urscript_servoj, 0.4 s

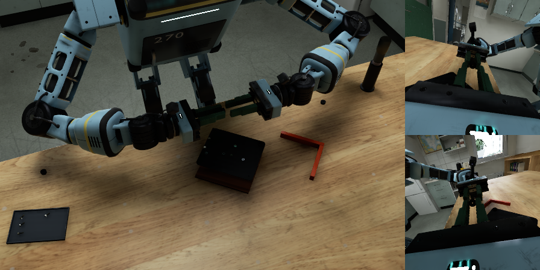R joints 67 43 -51 117 -54 36 -67, 429 -13 180, 0 100 -1, 100 0 1, 16. L joints 83 51 -71 117 -26 28 -90, 430 25 181, 0 -100 0, -100 0 0, 24. Torso joints 357. Camera 1156 -321 1022, -61 22 -77, 35 94 -1
servoj([1.1662, 0.7428, -0.8824, 2.0388, -0.9411, 0.6223, -1.1627]) # right
rq_move(219) # right
servoj([1.4505, 0.8910, -1.2469, 2.0438, -0.4492, 0.4828, -1.5711]) # left
rq_move(199) # left
set_torso([0.357])

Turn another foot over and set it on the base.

servoj([1.1664, 0.7433, -0.8827, 2.0390, -0.9411, 0.6222, -1.1616]) # right
rq_move(234) # right
servoj([1.4539, 0.8874, -1.2511, 2.0451, -0.4536, 0.4767, -1.5664]) # left
rq_move(192) # left
